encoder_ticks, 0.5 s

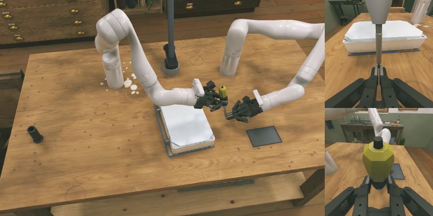R joints 13 46 -20 109 -96 49 -25, 422 154 201, -8 93 -35, 100 9 2, 32. L joints -58 74 -49 113 -14 38 128, 421 227 59, 0 -90 -44, -100 0 0, 2. Camera 1148 -214 1131, -61 8 -79, 14 99 0
2196,2574,1815,3288,960,2602,1766,32,1385,2888,1489,3333,1892,2479,3502,2

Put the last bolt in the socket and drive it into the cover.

2194,2576,1815,3286,961,2605,1766,0,1385,2888,1489,3333,1892,2479,3502,0
